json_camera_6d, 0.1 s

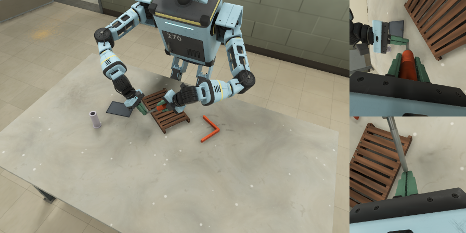R -168 -23 1377, 51 72 47, -44 69 -58, 2. L -65 -49 1267, -64 22 74, 63 70 34, 30. Base. Camera 1118, 0 -65 -76
{"right": {"position": [-0.168, -0.023, 1.377], "rotation": [0.740, -0.088, -0.666, -0.439, 0.688, -0.578], "gripper": 0.002}, "left": {"position": [-0.065, -0.049, 1.267], "rotation": [0.442, -0.682, 0.583, 0.632, 0.698, 0.337], "gripper": 0.030}, "base": [0.000, 0.000, 0.000]}

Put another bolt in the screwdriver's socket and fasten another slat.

{"right": {"position": [-0.167, -0.023, 1.376], "rotation": [0.739, -0.089, -0.667, -0.439, 0.687, -0.578], "gripper": 0.000}, "left": {"position": [-0.063, -0.050, 1.268], "rotation": [0.443, -0.682, 0.581, 0.631, 0.698, 0.338], "gripper": 0.000}, "base": [0.000, 0.000, 0.000]}
